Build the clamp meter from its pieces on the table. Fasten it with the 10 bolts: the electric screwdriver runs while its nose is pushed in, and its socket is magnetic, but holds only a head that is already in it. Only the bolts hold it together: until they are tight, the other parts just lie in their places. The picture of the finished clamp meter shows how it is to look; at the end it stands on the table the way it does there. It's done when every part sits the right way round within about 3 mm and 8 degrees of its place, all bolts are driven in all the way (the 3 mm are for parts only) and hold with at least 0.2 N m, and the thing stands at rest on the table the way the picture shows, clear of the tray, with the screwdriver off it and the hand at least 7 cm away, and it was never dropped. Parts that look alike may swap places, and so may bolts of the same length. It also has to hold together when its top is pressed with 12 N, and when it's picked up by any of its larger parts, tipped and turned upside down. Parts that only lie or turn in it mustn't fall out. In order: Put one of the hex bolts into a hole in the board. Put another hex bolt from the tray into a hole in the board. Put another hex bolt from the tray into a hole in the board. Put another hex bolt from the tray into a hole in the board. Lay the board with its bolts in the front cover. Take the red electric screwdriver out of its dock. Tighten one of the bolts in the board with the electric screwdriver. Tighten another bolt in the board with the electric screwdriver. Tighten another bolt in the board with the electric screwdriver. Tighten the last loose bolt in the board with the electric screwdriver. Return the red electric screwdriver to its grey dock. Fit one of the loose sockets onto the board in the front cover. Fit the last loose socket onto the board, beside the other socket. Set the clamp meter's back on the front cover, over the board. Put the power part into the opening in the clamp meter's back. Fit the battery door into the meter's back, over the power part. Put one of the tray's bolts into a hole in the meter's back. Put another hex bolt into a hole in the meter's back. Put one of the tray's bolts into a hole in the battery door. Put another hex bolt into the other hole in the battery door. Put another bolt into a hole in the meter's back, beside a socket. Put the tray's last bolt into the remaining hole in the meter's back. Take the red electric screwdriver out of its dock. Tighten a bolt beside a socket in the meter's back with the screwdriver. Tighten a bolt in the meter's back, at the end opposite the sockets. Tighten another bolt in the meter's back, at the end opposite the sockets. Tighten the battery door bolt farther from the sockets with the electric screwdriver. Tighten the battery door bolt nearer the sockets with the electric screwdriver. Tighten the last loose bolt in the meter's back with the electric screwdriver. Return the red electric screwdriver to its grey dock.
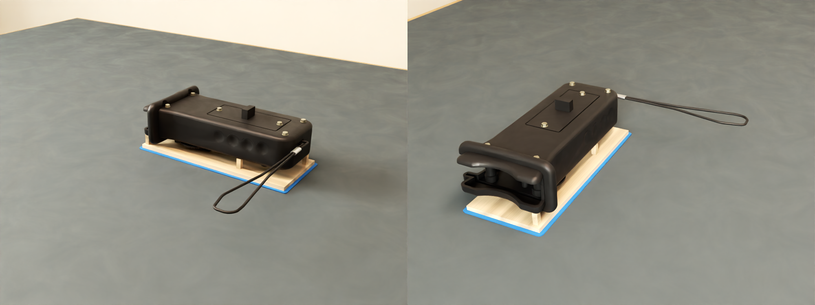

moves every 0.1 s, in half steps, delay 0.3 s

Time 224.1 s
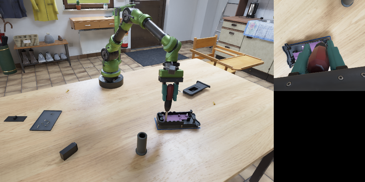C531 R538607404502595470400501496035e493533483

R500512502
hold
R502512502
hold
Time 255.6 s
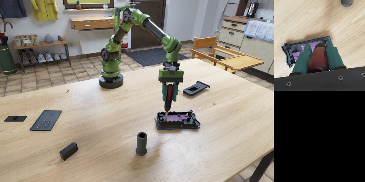C531 R538607404502596471400501495032e494533483

R499476506500504500500
R499510508500508500500
R499520508500508500500
R499514508
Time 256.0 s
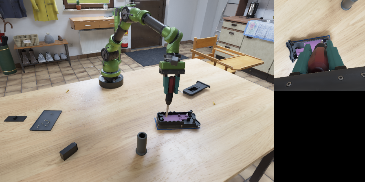C531 R538597405503596471400501492032e492532484

hold
R500500502
hold
hold
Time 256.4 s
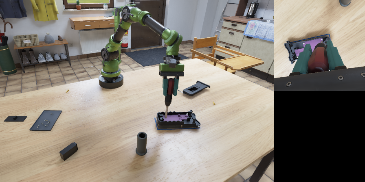C531 R538601406502596471400501496032e492532485

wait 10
R500500498
R500504490
R502508486
R501512492
R500512498498500500500
R500508500
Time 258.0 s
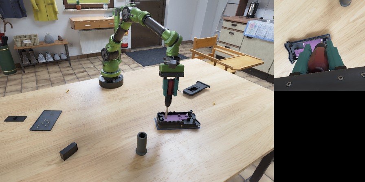C531 R538602405502596471400501496032e493533483

R500504500
hold
hold
hold
